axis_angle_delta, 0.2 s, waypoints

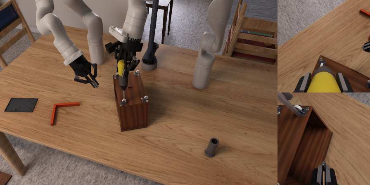R 460 -134 220, 11 61 -78, 71 -60 -37, 2. L 493 26 370, 25 -19 -95, -58 -81 1, 37. Camera 1150 309 967, -67 -22 -71, -32 95 1

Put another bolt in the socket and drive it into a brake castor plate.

right position: -0.8 4.4 0.7; rotation: 0.14 -0.67 0.72 15.5; gripper: 0.0
left position: 0.0 0.1 -0.4; rotation: 0.03 0.48 0.88 0.5; gripper: 2.5
